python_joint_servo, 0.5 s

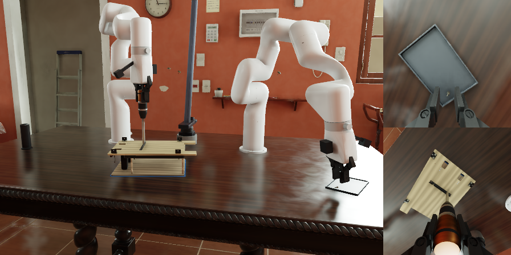R joints 14 -15 22 124 5 69 74, 382 -80 272, 2 0 -100, -65 -76 -1, 34. L joints -44 21 12 122 -23 38 101, 466 617 52, -8 15 -98, 90 43 -1, 26. Camera 1505 368 386, -96 -22 -19, -22 97 1
right.servo_j([0.244, -0.264, 0.378, 2.170, 0.095, 1.205, 1.286])
right.gripper.move(0.034)
left.servo_j([-0.766, 0.365, 0.207, 2.134, -0.404, 0.671, 1.758])
left.gripper.move(0.026)

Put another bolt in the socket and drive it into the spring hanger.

right.servo_j([0.244, -0.260, 0.380, 2.179, 0.093, 1.194, 1.286])
right.gripper.move(0.024)
left.servo_j([-0.765, 0.365, 0.207, 2.134, -0.404, 0.672, 1.758])
